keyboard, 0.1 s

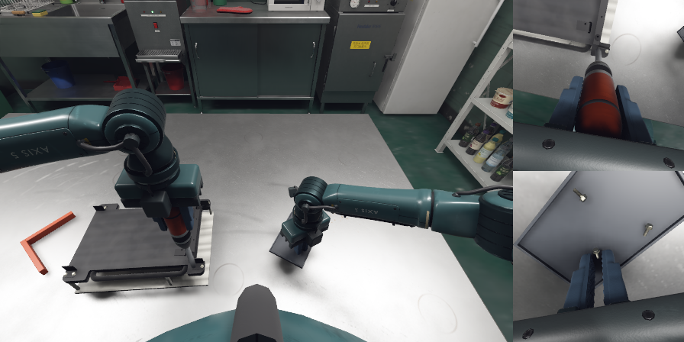R 118 600 330, 1 100 -2, 88 0 48, 10. L -141 368 251, 0 100 1, 100 0 3, 34. Base. Head 0 44. Camera 1376, 0 69 72, 100 0 0

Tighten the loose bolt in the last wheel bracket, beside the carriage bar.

R> z3 L> x10
